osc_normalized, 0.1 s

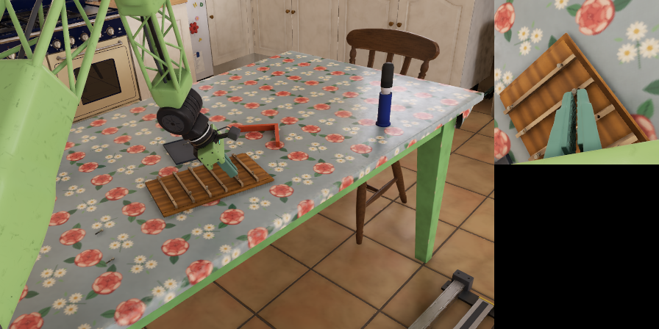R 833 -207 33, 21 -44 -87, -98 -14 -16, 5. Base. Camera -150 -360 633, 86 10 -50, 8 -99 -7

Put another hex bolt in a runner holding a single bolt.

[-0.002, 0.002, -0.005, 0.000, 0.000, 0.000, 1.00, 0.000, 0.000, 0.000]
